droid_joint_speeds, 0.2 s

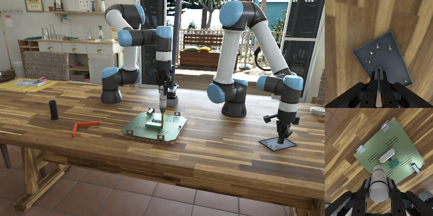R joints 40 14 91 106 91 83, 424 56 990, 1 -1 -100, -68 -73 -1, 35. L joints -50 6 136 142 90 50, 412 630 797, 0 0 -100, -98 -18 0, 2. Camera 1522 347 1338, -90 -24 -37, -26 96 1

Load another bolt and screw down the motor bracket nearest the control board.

[-0.02, -0.06, -0.07, -0.13, 0.00, -0.02, 0.73, 0.00, 0.00, 0.00, 0.00, 0.00, 0.00, 1.00]
